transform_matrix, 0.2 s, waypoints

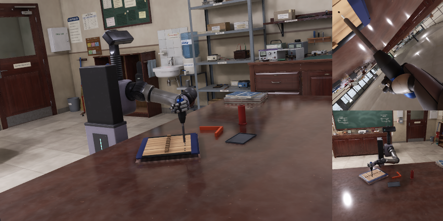R -288 -655 207, -94 34 -10, -34 -94 -3, 0, tips 12 50 97, 17 40 99, 4 30 99, -9 39 95. Base. Camera -1496 -1586 526, 76 61 -20, 60 -79 -11
matrix: 0.099 -0.339 -0.936 -0.288 -0.008 -0.940 0.340 -0.655 -0.995 -0.026 -0.096 0.207; gripper: 0.000; thumb: 0.012 0.050 0.097; index: 0.017 0.040 0.099; middle: 0.004 0.030 0.099; ring: -0.009 0.039 0.095
base: 0.000 0.000 0.000

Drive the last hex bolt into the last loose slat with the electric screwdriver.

matrix: 0.103 -0.339 -0.935 -0.288 -0.011 -0.940 0.340 -0.654 -0.995 -0.025 -0.100 0.205; thumb: 0.021 0.061 0.092; index: 0.017 0.037 0.099; middle: 0.004 0.028 0.098; ring: -0.009 0.038 0.095
